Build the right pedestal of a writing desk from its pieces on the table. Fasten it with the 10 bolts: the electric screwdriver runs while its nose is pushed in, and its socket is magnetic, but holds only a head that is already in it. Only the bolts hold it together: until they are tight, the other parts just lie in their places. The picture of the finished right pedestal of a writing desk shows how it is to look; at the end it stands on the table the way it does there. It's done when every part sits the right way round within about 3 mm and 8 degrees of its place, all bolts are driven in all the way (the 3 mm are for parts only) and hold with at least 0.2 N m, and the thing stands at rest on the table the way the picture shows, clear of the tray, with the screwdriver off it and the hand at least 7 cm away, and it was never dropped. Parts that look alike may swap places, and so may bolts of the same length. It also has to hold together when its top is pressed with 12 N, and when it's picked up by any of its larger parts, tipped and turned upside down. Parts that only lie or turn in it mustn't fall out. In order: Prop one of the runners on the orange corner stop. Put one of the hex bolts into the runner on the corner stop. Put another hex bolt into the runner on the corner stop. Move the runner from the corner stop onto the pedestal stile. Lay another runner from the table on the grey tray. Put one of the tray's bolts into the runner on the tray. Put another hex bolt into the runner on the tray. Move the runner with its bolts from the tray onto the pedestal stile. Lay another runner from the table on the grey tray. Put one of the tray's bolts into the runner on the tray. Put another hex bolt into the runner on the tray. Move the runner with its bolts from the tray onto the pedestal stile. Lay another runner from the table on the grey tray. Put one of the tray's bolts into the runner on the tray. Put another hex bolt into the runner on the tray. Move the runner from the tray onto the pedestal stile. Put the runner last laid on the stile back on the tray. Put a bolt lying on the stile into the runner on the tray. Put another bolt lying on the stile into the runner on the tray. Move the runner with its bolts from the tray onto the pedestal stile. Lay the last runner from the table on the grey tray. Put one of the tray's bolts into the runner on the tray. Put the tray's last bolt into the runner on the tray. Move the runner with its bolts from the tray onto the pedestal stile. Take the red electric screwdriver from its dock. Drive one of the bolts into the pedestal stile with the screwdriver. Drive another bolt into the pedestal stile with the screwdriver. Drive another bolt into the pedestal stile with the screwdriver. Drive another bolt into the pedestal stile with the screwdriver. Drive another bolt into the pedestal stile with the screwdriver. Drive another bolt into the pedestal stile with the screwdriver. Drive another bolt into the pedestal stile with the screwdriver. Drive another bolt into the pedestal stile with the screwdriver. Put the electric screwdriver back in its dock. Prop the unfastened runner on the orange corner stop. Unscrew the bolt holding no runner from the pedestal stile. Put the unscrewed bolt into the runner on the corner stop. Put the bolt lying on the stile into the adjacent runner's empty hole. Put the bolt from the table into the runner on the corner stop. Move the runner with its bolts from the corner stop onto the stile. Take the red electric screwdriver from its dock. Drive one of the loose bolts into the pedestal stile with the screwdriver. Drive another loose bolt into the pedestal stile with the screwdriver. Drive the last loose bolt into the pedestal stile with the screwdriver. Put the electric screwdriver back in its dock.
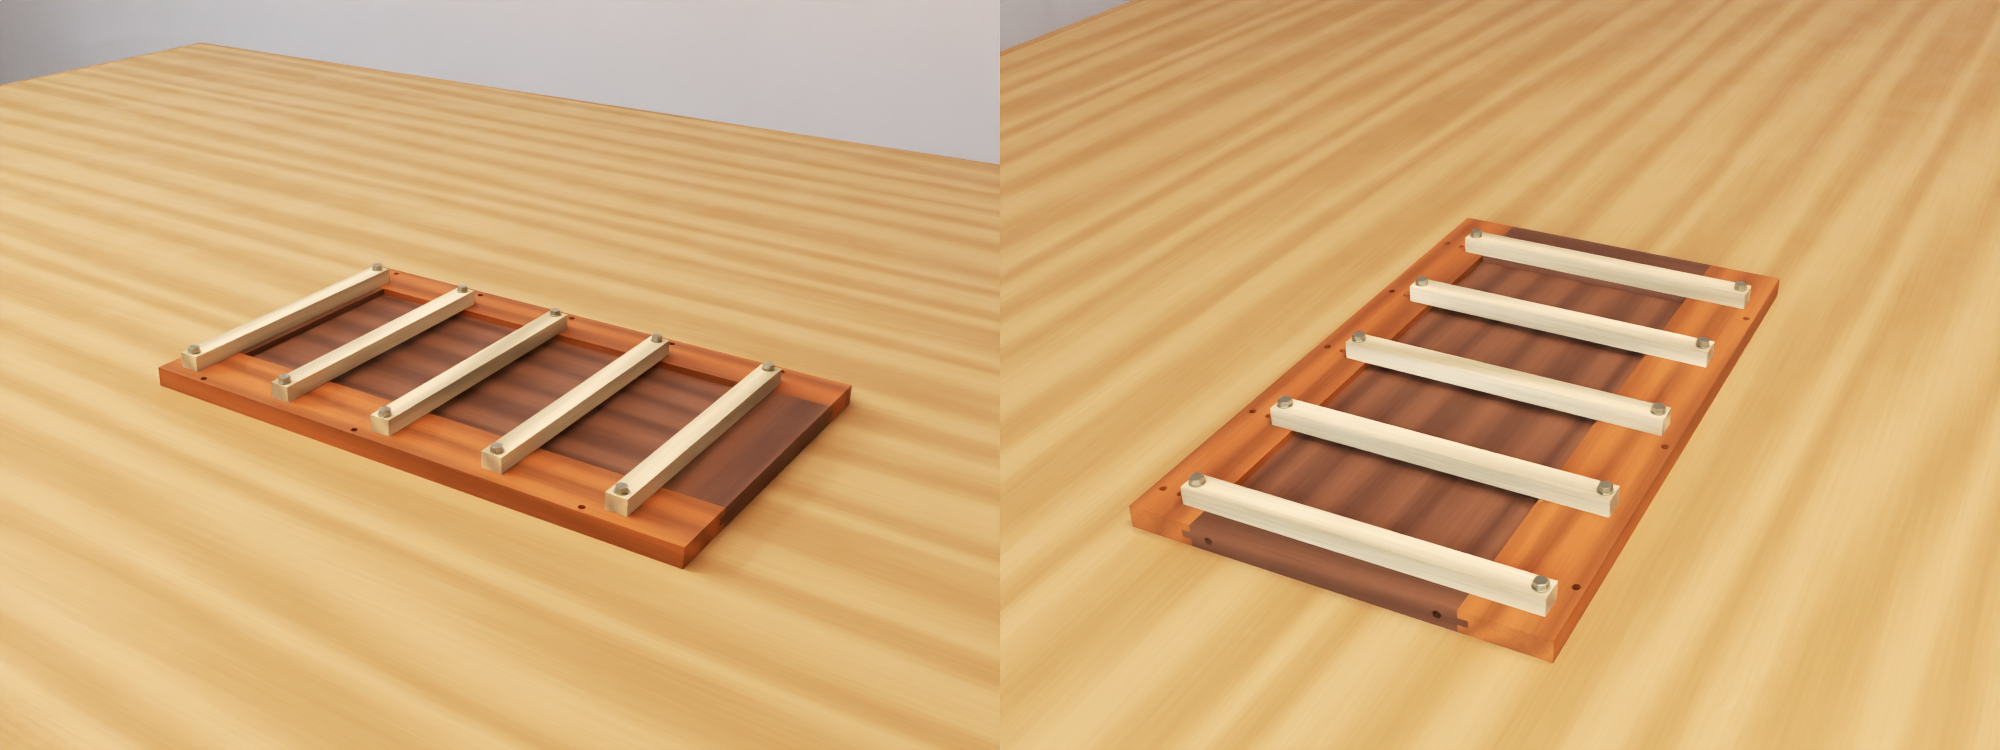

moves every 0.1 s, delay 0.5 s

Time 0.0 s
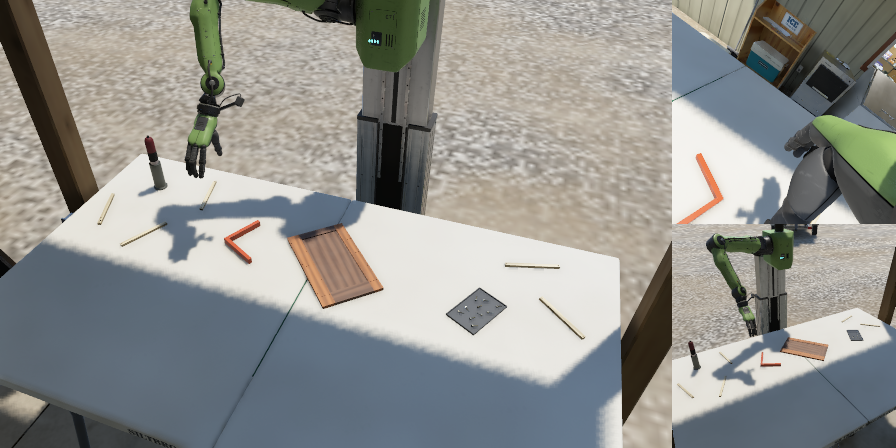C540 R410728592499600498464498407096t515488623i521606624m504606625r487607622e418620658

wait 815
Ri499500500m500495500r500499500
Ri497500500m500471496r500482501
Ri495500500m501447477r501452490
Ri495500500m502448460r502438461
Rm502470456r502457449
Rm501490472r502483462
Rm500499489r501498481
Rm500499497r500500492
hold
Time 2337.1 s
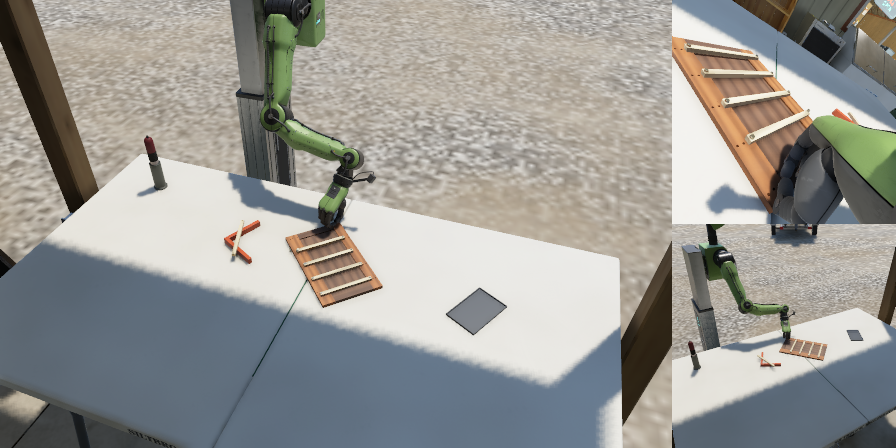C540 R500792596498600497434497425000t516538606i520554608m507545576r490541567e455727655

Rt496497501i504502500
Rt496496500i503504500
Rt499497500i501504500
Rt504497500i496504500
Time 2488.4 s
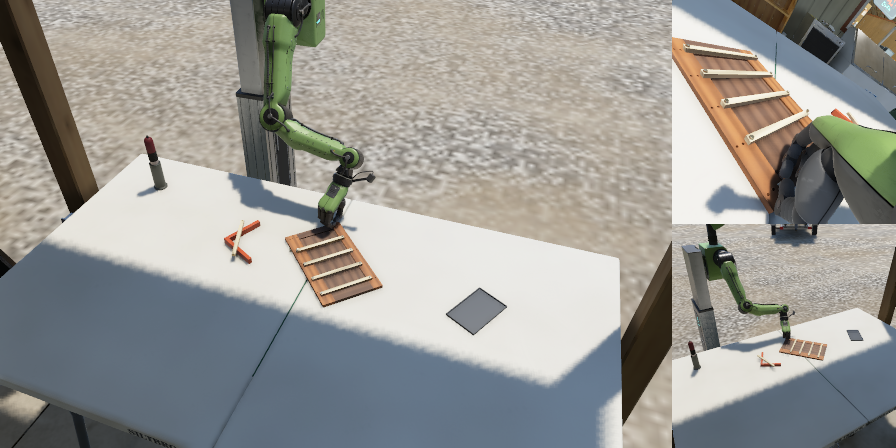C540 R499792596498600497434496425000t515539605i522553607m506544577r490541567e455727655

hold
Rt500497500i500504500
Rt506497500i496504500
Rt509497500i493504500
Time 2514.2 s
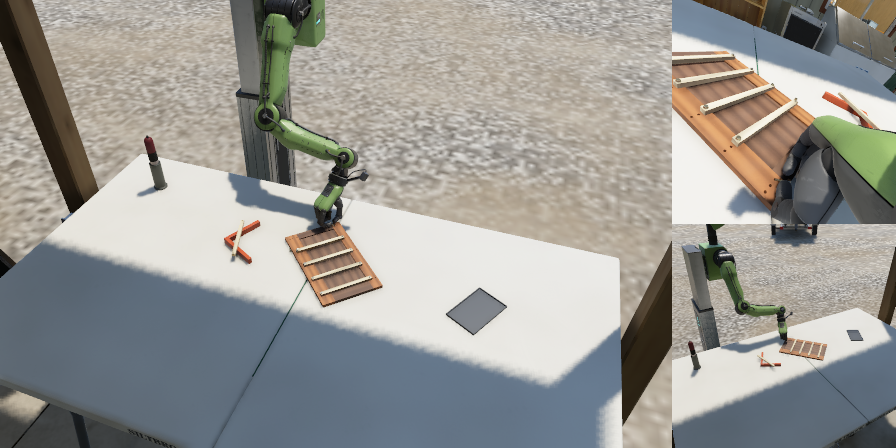C540 R498794598509599487423499436002t517535606i518559607m507543574r490540566e450728657

hold
R500500500
Ri500500501
hold
hold
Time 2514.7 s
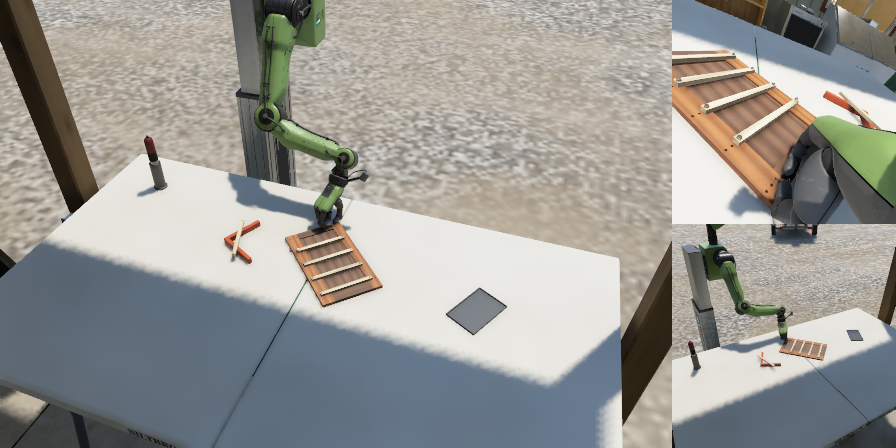C540 R498795598509599487423499436002t517535606i518559607m507543574r490540566e450728657

hold
hold
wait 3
Ri499501501
hold
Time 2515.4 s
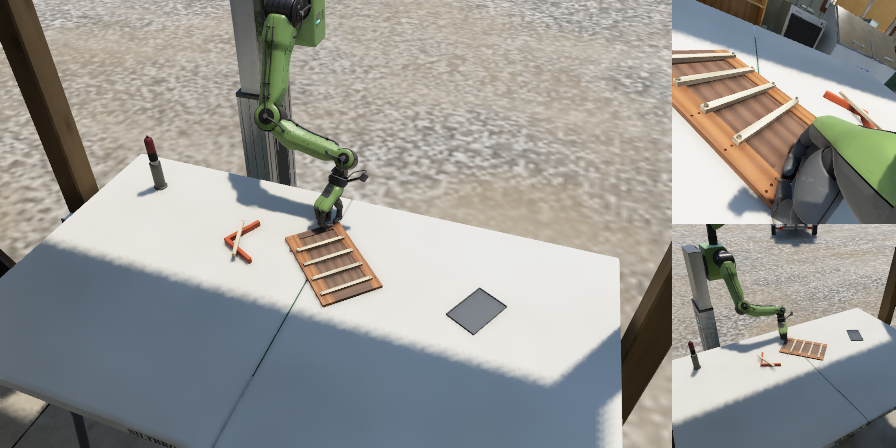C540 R498795598509599487423499436002t517534606i518559608m507543574r490540566e450728657

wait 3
Ri500502500
hold
hold
Rt500505500i500496500
hold
R500501501i500495500
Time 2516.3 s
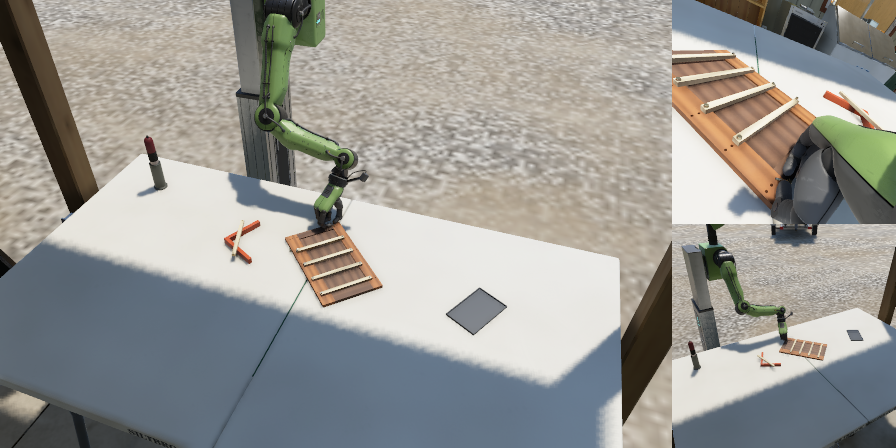C540 R498795598509599487423499436002t517534606i518560608m507543574r490540566e450728657

Ri501495500
hold
Rt500502500i500496500
Rt501499500i499500500
Rt501500499i500499499m500500499r500500498
Rm500500497r500500497
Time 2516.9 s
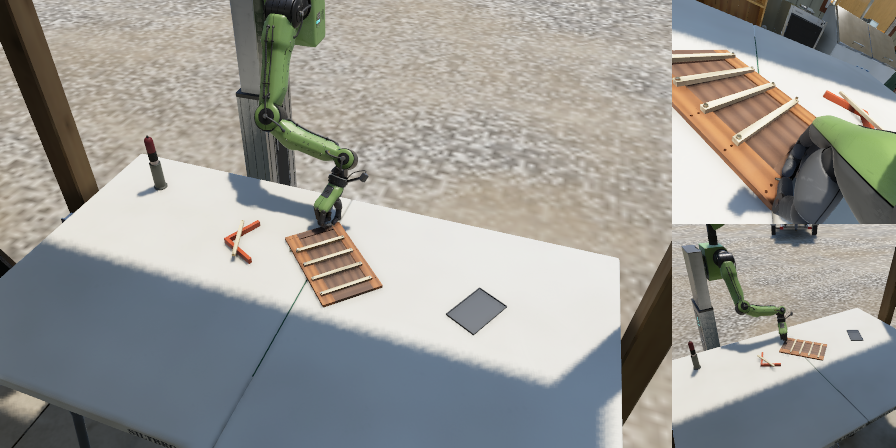C540 R498795598509599487423499436000t517539606i519555607m507543574r490540566e450728657

Rt500502500i500498500
Rt500502500m500500497r500500497
Rm500500497r500501498
hold
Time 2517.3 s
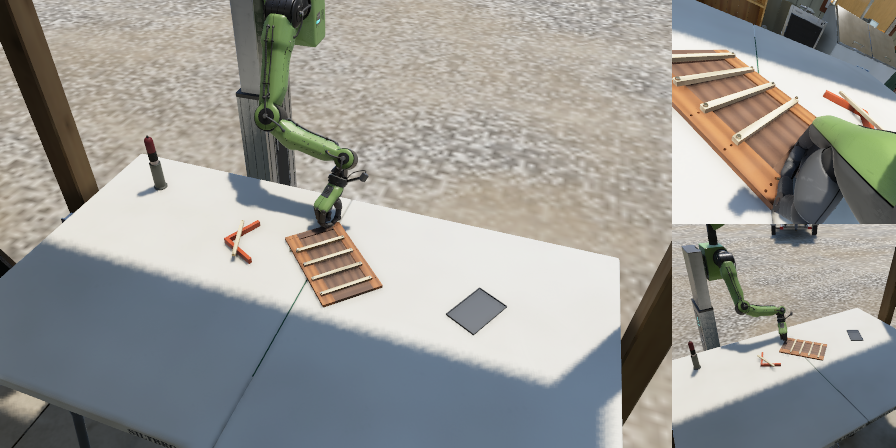C540 R498795598509599487423499436000t517539606i519553608m507543574r490540566e450728657

hold
Rr500500499
R500497499
R500492499499500501500
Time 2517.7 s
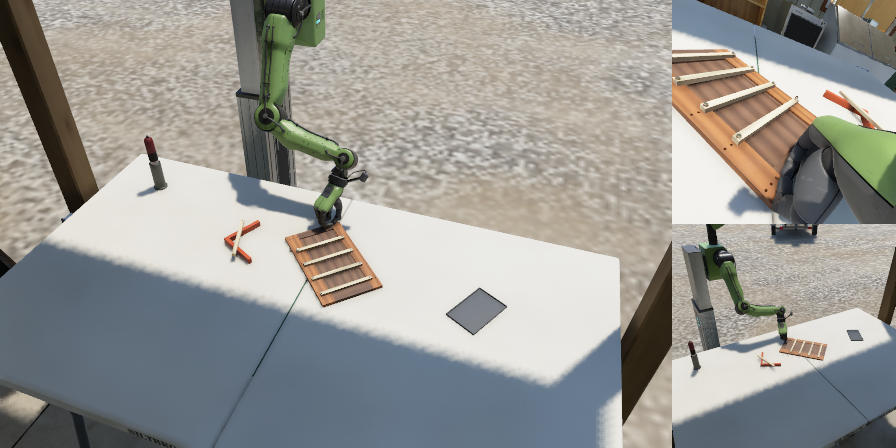C540 R498795598509599487423499436000t518539606i519552607m507543570r490541562e450728657

R500487499t500502499
R501486500498500501500i501498499
R500490500
hold
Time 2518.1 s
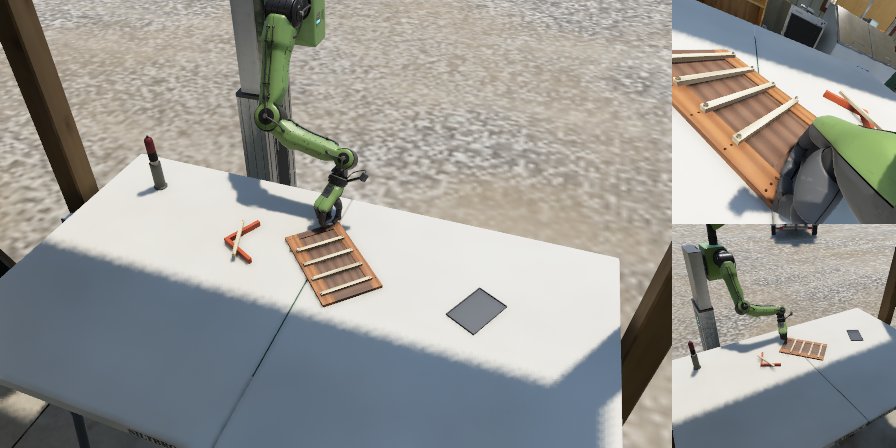C540 R498794598509599487423499436000t518539606i519552608m507543568r490541561e450728657

hold
hold
hold
hold
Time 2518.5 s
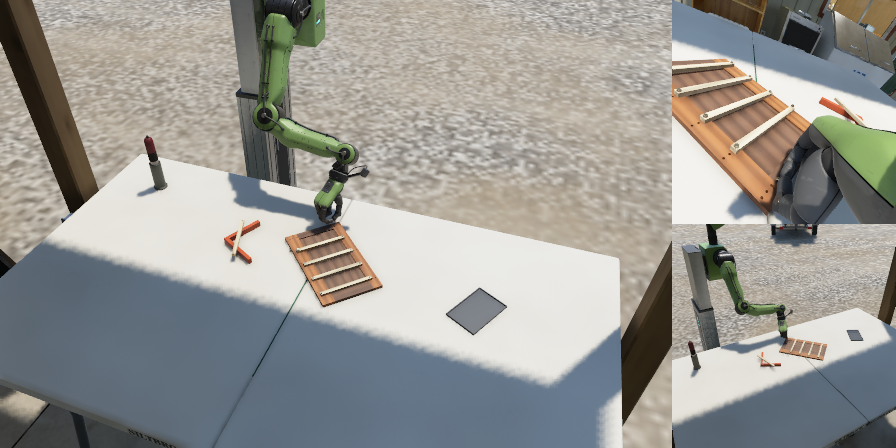C540 R498789598508599485423497436000t518539606i520552608m507543568r490541560e449727656

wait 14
Ri500497498
hold
hold
hold
hold
hold
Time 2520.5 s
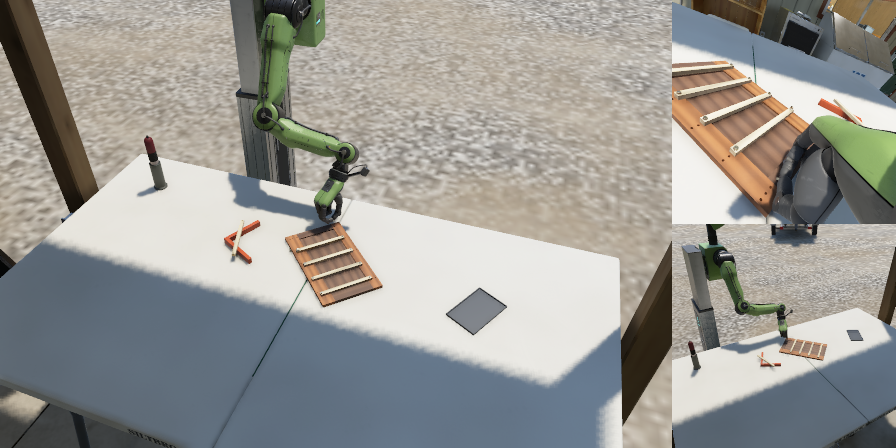C540 R498789598508599485423496436000t518539606i520552608m507543568r490541560e449727656

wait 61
Rt499502500
hold
hold
hold
Rt500501499
